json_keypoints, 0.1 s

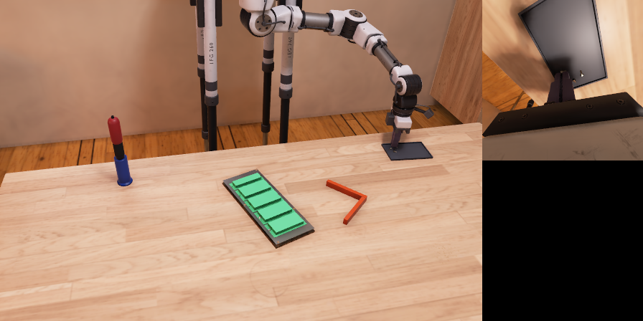R 581 420 20, 0 0 -100, 96 -29 0, 2. Base. Camera 1745 -377 894, -79 17 -59, 20 98 0
{"arm": {"points": [580.9, 420.0, 139.9, 570.0, 423.6, 20.0, 591.4, 417.2, 19.9]}, "base": [0.0, 0.0, 0.000]}

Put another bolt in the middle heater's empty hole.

{"arm": {"points": [581.1, 420.1, 138.9, 562.1, 426.1, 19.0, 599.2, 414.9, 18.8]}}
